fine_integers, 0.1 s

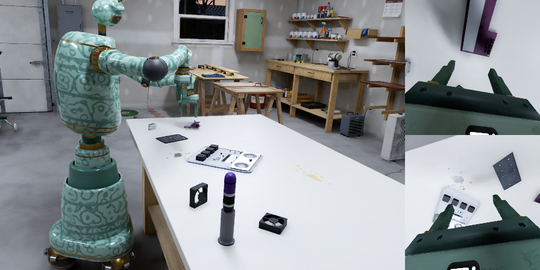R 413 -271 251, 0 0 -100, 1 100 0, 90. L 555 80 91, 4 -2 -100, 84 -54 5, 77. Base. Camera -3 -1827 557, 31 91 -28, 95 -31 4
41257,-27094,25128,-82,-31375,-73,8976,55548,8021,9094,27203,14830,422,7735,0,0,0

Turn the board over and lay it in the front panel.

41256,-27090,25126,-83,-31375,-72,8976,56390,9671,9149,27297,14730,270,7735,0,1,0
